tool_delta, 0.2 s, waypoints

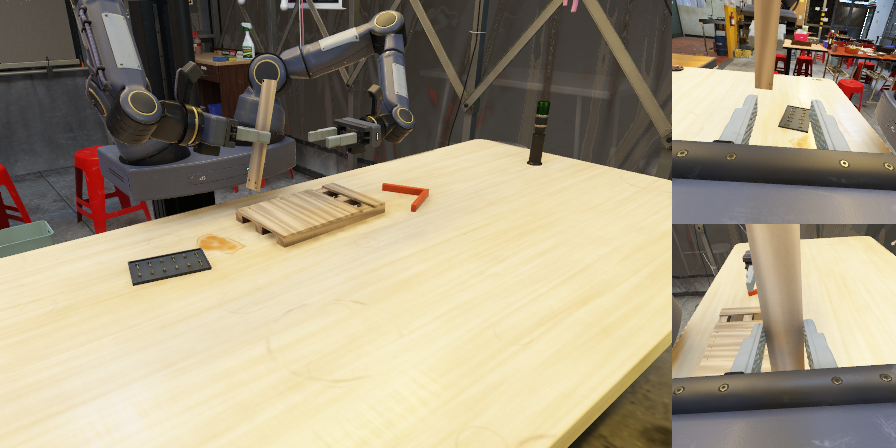R -147 217 913, 74 28 61, 64 -3 -76, 38. L -30 258 1053, -78 0 -63, -63 0 78, 53. Base. Camera 477, 0 40 92, 100 0 0

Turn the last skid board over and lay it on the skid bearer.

R518483545500518502492 L499500500500500500500 B500500500
